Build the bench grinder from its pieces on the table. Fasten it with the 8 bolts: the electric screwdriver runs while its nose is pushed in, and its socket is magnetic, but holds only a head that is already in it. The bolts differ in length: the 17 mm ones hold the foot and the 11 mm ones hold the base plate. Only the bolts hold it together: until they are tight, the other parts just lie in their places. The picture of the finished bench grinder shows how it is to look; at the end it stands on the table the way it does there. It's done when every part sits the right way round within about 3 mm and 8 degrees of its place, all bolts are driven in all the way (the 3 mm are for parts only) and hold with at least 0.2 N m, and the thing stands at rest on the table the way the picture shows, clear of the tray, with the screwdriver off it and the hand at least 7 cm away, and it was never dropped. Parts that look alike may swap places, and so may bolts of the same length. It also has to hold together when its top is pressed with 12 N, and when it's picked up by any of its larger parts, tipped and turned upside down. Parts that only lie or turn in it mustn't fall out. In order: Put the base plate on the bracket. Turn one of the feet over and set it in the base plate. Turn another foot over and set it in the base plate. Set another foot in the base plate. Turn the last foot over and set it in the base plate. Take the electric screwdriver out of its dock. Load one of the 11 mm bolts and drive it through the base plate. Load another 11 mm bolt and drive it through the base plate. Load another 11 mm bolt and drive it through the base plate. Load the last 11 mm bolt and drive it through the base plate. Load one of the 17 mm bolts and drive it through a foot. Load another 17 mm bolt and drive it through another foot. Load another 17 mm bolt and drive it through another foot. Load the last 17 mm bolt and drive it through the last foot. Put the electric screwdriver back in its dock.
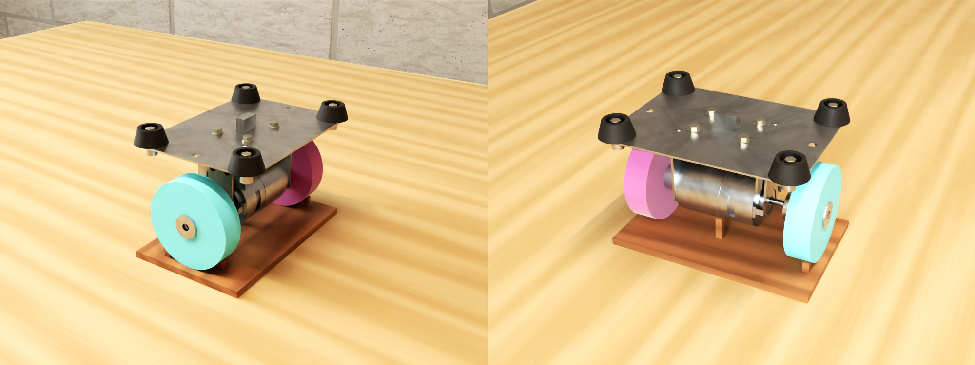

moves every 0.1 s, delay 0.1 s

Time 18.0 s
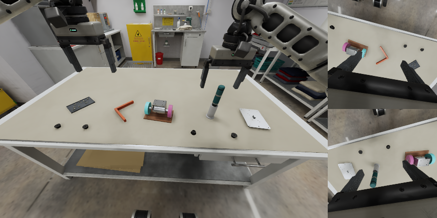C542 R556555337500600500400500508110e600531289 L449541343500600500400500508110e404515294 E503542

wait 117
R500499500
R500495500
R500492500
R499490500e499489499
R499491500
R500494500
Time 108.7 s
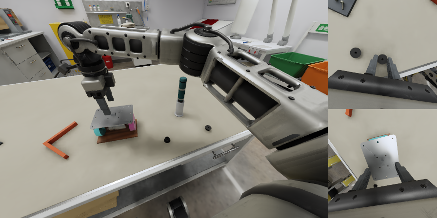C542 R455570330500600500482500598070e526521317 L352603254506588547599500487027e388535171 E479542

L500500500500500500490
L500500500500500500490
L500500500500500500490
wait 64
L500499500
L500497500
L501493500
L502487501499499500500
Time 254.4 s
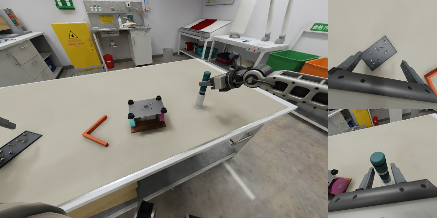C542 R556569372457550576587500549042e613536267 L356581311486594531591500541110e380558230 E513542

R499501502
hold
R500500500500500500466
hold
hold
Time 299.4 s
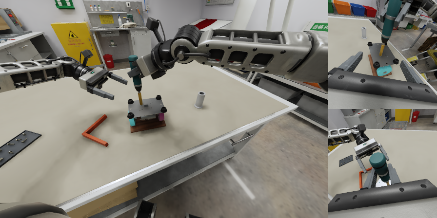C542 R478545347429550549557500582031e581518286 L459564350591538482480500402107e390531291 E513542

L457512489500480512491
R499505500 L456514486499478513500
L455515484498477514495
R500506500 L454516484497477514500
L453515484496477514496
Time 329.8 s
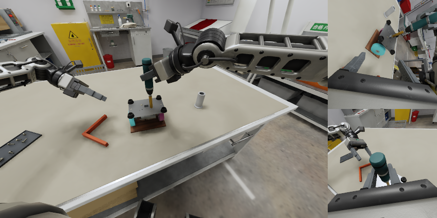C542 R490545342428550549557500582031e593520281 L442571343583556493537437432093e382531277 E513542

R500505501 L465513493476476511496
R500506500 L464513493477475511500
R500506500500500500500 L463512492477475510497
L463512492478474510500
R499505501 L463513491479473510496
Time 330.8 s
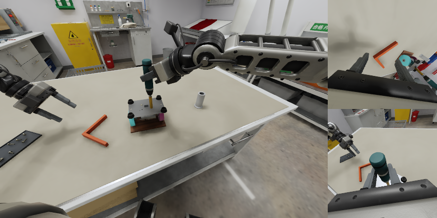C542 R490546342428550549557500582031e593520281 L403584336554584505572450548075e376539261 E513542

L462512489484470510496e499506491
Re499500501 L462512489486469511500
R499505501 L462512488487469511497e500504491
L462511487489469511500
R499506501 L461512487489468511496
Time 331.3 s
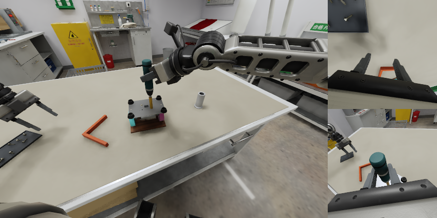C542 R490547342428549549556500583031e593520282 L382591330533594506538481591064e376541256 E513542

L461511486490468512500
R500506501 L461510487492468512497
L464509488494469511500e500503495
L469508490495473510500
L477506492496480508500
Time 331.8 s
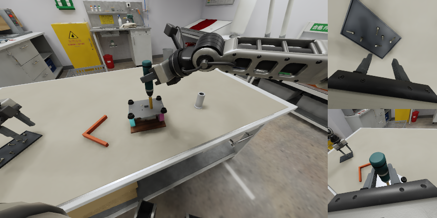C542 R490547342428549549557500582031e593520282 L361597323510599503482499598057e375542252 E513542

L484505494497486506500
L492502497499493504500
L497501499
L499500500500500500500
hold
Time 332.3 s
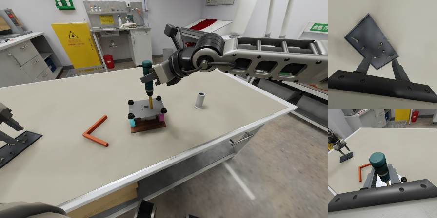C542 R490547342428549549557500582031e593520282 L354598321500600501460499592057e375542251 E513542

hold
hold
hold
hold
hold
L500501501
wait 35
L500501500500500500477
R500505500 L500505500
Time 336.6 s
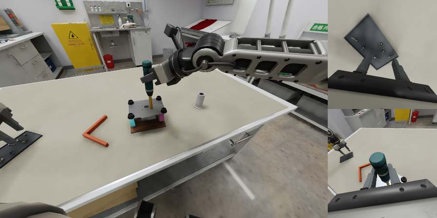C542 R490547342428549549557500582031e593520282 L354599321500600501460500592057e375542252 E513542

R500504501 L499510500500499500460
R500501501 L499514500499499500477
R500499501 L500515500
R500497500 L500512500500500500500
R500494500 L500508500
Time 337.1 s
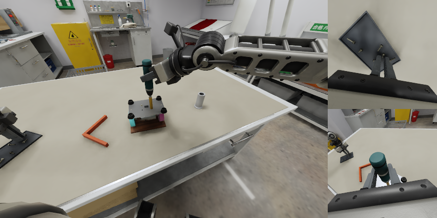C542 R490546342428549549557501582031e593520281 L354604320500600500460500592011e375542252 E513542

R500488500 L500505500
R500483499 L500502500500500500496
R500484499
R500484500 L500501500500500500495
R500486500
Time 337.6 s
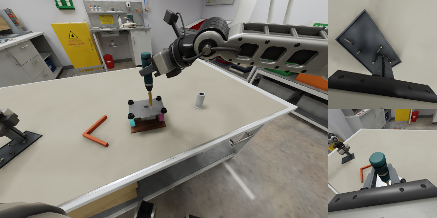C542 R490540342428550549557500582031e592518281 L353606321500600500460500592003e375542252 E513542

R500490500
R500494500
hold
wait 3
L500500499
L500498499
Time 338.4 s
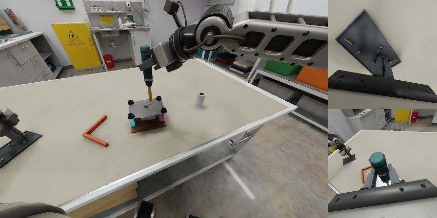C542 R490537342428550549557500582031e592516281 L353606321500600500460500592003e375542252 E513542

L499492500
L500485500
L500482499e500503498
L500483499
L499488500
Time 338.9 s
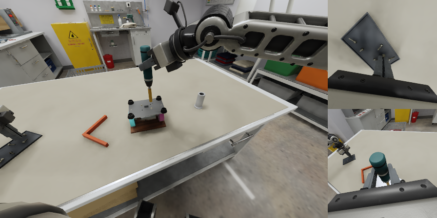C542 R490537342428550549557500582031e592516281 L353601320500600500460500592003e375542251 E513542

hold
hold
hold
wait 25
R499499500 L501499501500501500500
R495498502 L504498502500504499500
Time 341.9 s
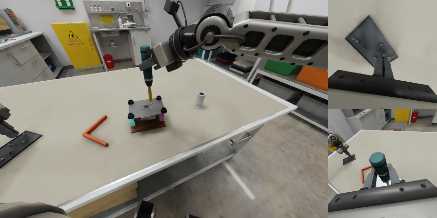C542 R490536342428550549557500582031e592516281 L353598320500600500460500592003e375542251 E513542

R489495504 L508496504501509498500
R480491507 L514494508502517496500
R471488509 L521492511503524494500
R464487512 L526490513503530493500
R462486513 L528489513504533492500e501500509
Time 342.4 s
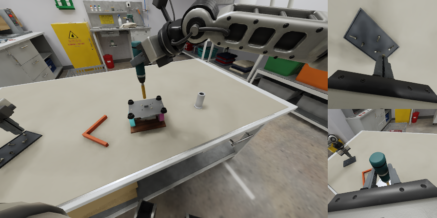C542 R482534345428550549557501582031e584514284 L359595323506600502483499598003e375541253 E513542

R464486513 L529488514505534492500
R469487511 L530487515507534491500
R478491508 L531488514507534491500
R488494505 L532489514508534491500
R495497502 L532489514509533491500
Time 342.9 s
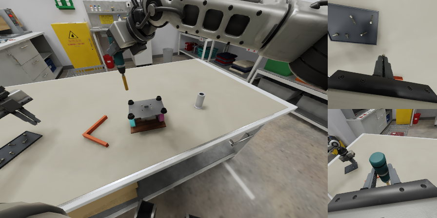C542 R464528352428550549557500582031e565513289 L375589330523597503543488590003e376540258 E513542

L531490513510533490500
L531490512511533490500
L532491512512532490500
L533491512513532489500
L533491512514531489500
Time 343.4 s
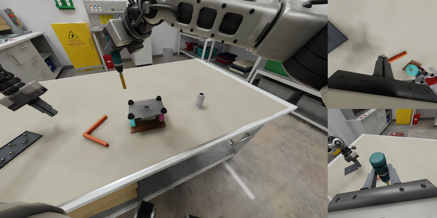C542 R463527352428550549557500582031e563513289 L392584337541591500581463545003e377537265 E513542

L533491511515530488500
L533491510515530488500
L533491511517529487500
L534492511518528487500
L533492510519527486500
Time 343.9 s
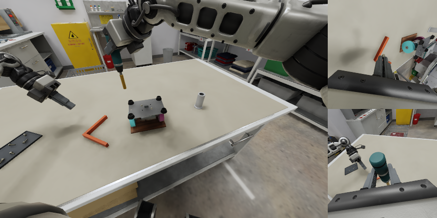C542 R463527352428550549557500582031e563513289 L411579342560580495579441484003e380533273 E513542

L533492510519527485500
L533493510520526485500
L533494509521524484500
L534494509522522483500
L534493509523521482500
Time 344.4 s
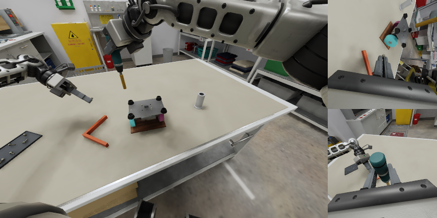C542 R463527352428550549557500582031e563513289 L429576347576564487540439432003e384532282 E513542

L534493509524520482500e511501518
L533493509525518481500
L532494508525517480500
L531495507524515480500
L529495505521511482500
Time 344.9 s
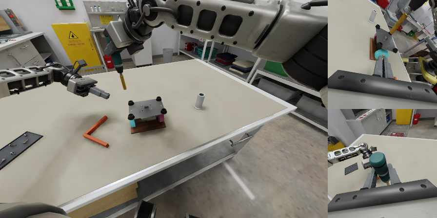C542 R463528352428550549557500582031e563513289 L447573351589541480493470405003e391535292 E513542

L528496503517508486500
L526496500512505491500e506502508
L523496498507503495500
L519497496
L515498496
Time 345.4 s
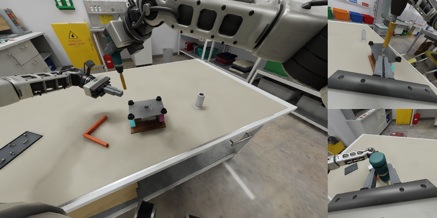C542 R463528353428550549557500582031e563513289 L461570352594525476475500403003e395538297 E513542

L509498498
L504498499
L502498499
hold
hold
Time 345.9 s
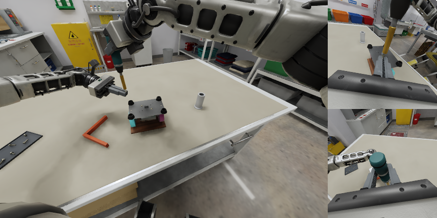C542 R463528352428550549557500582031e563513289 L466569351594525476475500403003e395538297 E513542

hold
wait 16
L499498500
L499497500
L500496500
L501497500
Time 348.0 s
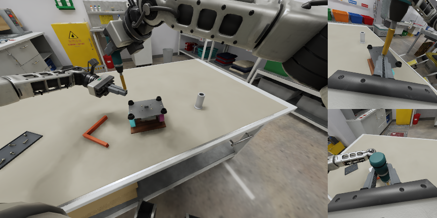C542 R463528352428550549557500582031e563513289 L466569351594525476475500403003e395537297 E513542

L500497500
L499497500
L499497500
L500497500
hold
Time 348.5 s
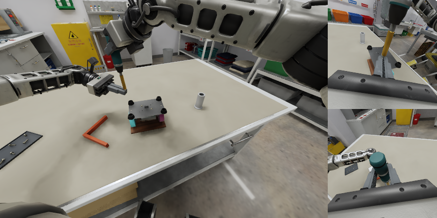C542 R463528352428550549557500582031e563513289 L466567351594525476475500403003e395537296 E513542

L500498500500500499500
hold
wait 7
L500497500
L500495500
L500494500
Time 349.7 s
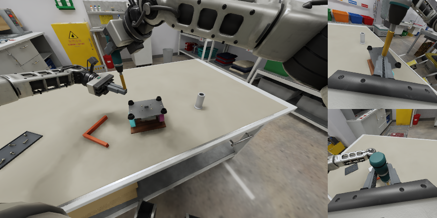C542 R463527352428549549557500582031e563513289 L466567351594525476475500403003e395537296 E513542

L500495500
L500495500
hold
L500497500
hold
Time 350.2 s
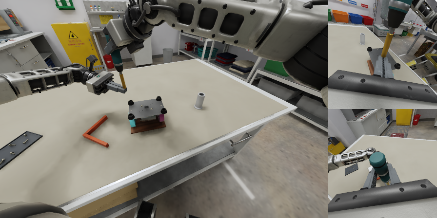C542 R463527353428549549557500582031e564513289 L466565351594525476475500403003e394537296 E513542

hold
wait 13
L500499500500500499515
L500500500500500499506
L500501500500500500516
L500505499
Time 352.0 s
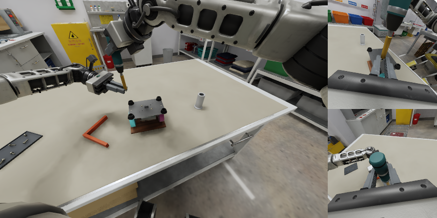C542 R463528353429550549557500582031e563513289 L466565351594524476475500403015e394537296 E513542

L499505499500500500518
L497504500
R502499499 L497502501500500500531
R506500499 L499500501500500501500
R514503499 L505500501500500502516
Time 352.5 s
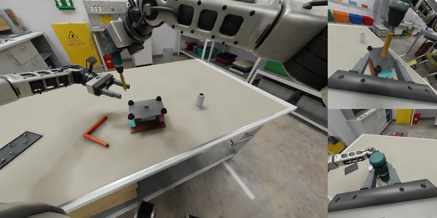C542 R464528352428550549557500582031e564513289 L465567351594525476475500403069e395537296 E513542

R522507499 L514499500500500503500
R528509498 L521499500501500503512
R531510498 L524499500501500504500
R532510498 L525500499501500504510
R531512498 L525499498501500504500
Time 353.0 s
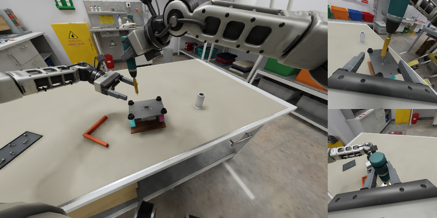C542 R477533351428550549557500582030e576515287 L474566351592530476475500403105e396536298 E513542

R527513497 L521499498501500503504
R520514498 L515499499
R513514499 L508500500500500501500
R506514499
R502511499
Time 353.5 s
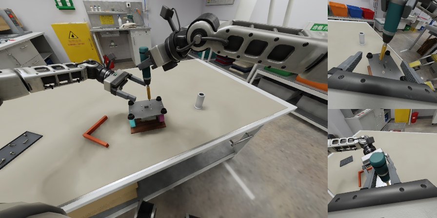C542 R488540350428550549557500582031e587520284 L482566350591534476475500403110e398535300 E513542

R500507499
R500503500
hold
hold
hold
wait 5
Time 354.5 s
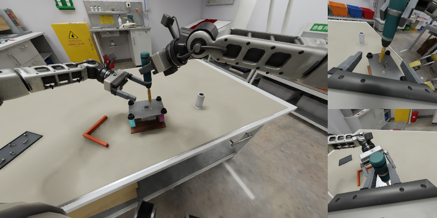C542 R488543350428550549557500582030e588522284 L482566350591534476475500403110e399535300 E513542

hold
hold
hold
hold
hold
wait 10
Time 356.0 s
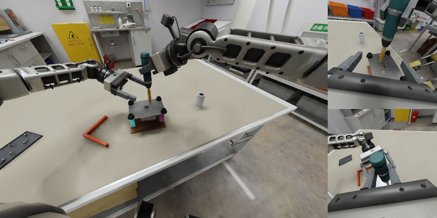C542 R488543350428550549557500582030e588522284 L482566350591534476475500403110e399535300 E513542

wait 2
R500500500
R499501499
R499502499
R499502499
R500502499
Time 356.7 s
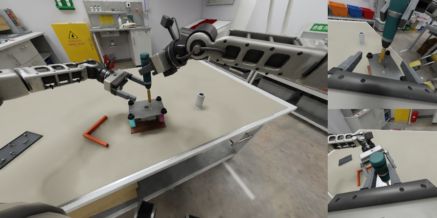C542 R488544350428550549557500582030e588522284 L482566350591534476475500403110e399535300 E513542

hold
R501501500
R501502500
R501502500
hold
